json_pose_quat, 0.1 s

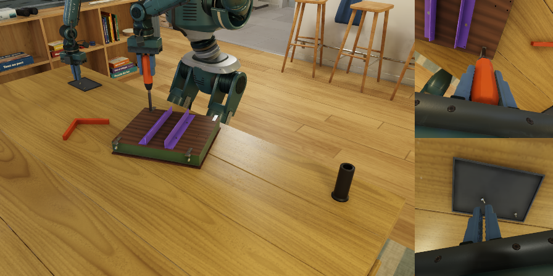R 377 -444 43, 0 0 -100, -39 92 0, 7. L 396 98 210, 0 0 -100, 47 -88 0, 31. Base. Camera 1159 1033 661, -65 -55 -52, -65 76 0
{"right": {"position": [0.377, -0.444, 0.043], "rotation": [0.001, -0.199, 0.980, 0.000], "gripper": 0.007}, "left": {"position": [0.396, 0.098, 0.210], "rotation": [0.001, 0.970, 0.242, 0.001], "gripper": 0.031}, "base": [0.000, 0.000, 0.000]}

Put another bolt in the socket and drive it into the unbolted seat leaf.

{"right": {"position": [0.377, -0.443, 0.026], "rotation": [0.001, -0.210, 0.978, 0.000], "gripper": 0.008}, "left": {"position": [0.393, 0.095, 0.226], "rotation": [0.002, 0.974, 0.225, 0.001], "gripper": 0.001}}
